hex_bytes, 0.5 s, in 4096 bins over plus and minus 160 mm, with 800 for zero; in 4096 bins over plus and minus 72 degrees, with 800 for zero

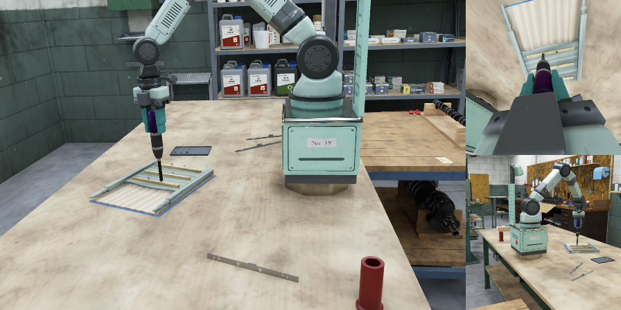R -244 328 1199, 1 100 0, -89 1 46, 34. Camera 1284, -2 33 94, 100 5 0

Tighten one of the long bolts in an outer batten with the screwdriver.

7F780180B800800800BE0
